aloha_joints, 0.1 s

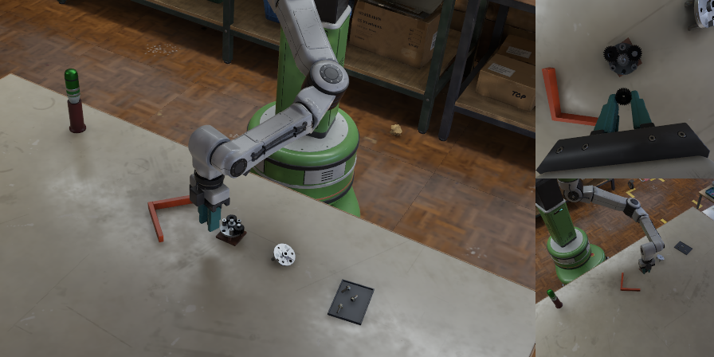R joints -50 66 89 75 -67 -85 4, 858 65 73, 0 0 -100, 49 87 0, 25. Torso joints 450. Base. Camera 2138 657 1349, -73 -26 -63, -37 93 5
[-0.870, 1.152, 1.548, 1.307, -1.163, -1.488, 0.068, 0.26, 0.450, 0.000, 0.000, 0.000]

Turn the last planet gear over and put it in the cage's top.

[-0.879, 1.146, 1.566, 1.305, -1.162, -1.471, 0.202, 0.00, 0.450, 0.000, 0.000, 0.000]
